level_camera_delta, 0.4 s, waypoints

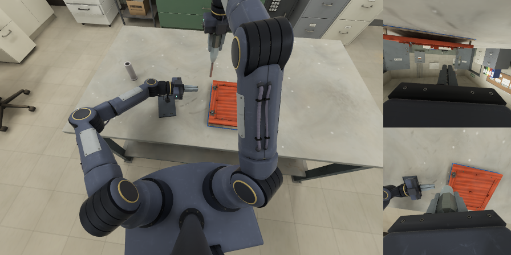R 98 391 578, 0 100 1, 99 0 14, 34. L 21 592 532, 97 18 14, -14 0 99, 2. Base. Camera 687, 0 89 45, 100 0 0

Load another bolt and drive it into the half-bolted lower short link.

R434492462500500500467 L500500500500500500498 B500500500
